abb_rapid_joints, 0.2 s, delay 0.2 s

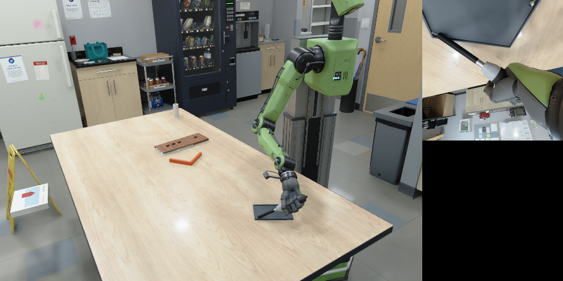R joints -6 29 90 -21 -113, 543 -421 97, 85 -51 12, 36 40 -84, 0, tips 35 64 103, 20 38 67, 6 37 66, -10 35 60. Torso joints 741. Base. Camera 1408 -862 778, -90 18 -40, 21 98 -4
MoveAbsJ [-6.4,29.4,90.0,-20.6,-112.6], vmax, fine, tool0;
g_MoveTo 0.0;
Set_thumb [35.2,64.3,102.7];
Set_index [19.8,38.1,66.9];
Set_middle [5.5,37.3,66.3];
Set_ring [-9.7,35.4,59.5];
Set_torso [740.8];
Set_base [0.0,0.0,0.0];

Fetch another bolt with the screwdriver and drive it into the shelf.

MoveAbsJ [-7.4,30.1,91.1,-20.5,-112.0], vmax, fine, tool0;
Set_thumb [34.7,65.2,101.5];
Set_index [21.1,44.2,58.1];
Set_middle [5.5,48.1,60.1];
Set_ring [-10.2,43.5,52.6];
